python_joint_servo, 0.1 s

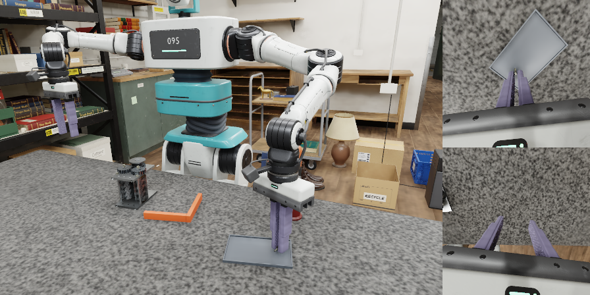R joints 109 64 -114 119 -86 81 59, 391 -290 177, 0 0 -100, -11 -99 0, 60. L joints 65 62 -85 70 85 -70 -15, 478 484 17, 0 0 -100, -40 -92 0, 8. Torso joints 380. Base. Camera 1063 647 451, -84 -44 -32, -45 89 -3
right.servo_j([1.894, 1.124, -1.981, 2.075, -1.508, 1.406, 1.030])
right.gripper.move(0.060)
left.servo_j([1.138, 1.089, -1.483, 1.230, 1.479, -1.228, -0.262])
left.gripper.move(0.008)
torso.move(0.380)
base.move(0.000, 0.000, 0.000)

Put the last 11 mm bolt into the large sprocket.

left.servo_j([1.165, 1.106, -1.465, 1.263, 1.494, -1.277, -0.235])
left.gripper.move(0.000)
